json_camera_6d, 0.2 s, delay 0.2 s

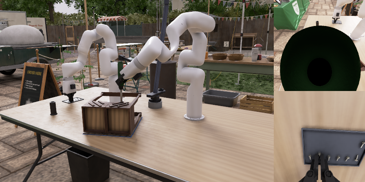R -525 61 2004, 8 98 19, 62 -20 76, 5. L -81 -57 1354, -62 53 58, 56 -21 80, 29. Camera 544, -3 -97 -23
{"right": {"position": [-0.525, 0.061, 2.004], "rotation": [-0.782, -0.058, 0.620, 0.618, -0.201, 0.760], "gripper": 0.005}, "left": {"position": [-0.081, -0.057, 1.354], "rotation": [-0.545, -0.821, 0.171, 0.565, -0.209, 0.798], "gripper": 0.029}}

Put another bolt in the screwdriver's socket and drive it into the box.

{"right": {"position": [-0.526, 0.063, 2.005], "rotation": [-0.785, -0.100, 0.611, 0.617, -0.200, 0.761], "gripper": 0.008}, "left": {"position": [-0.081, -0.053, 1.356], "rotation": [-0.542, -0.823, 0.170, 0.566, -0.208, 0.798], "gripper": 0.000}}
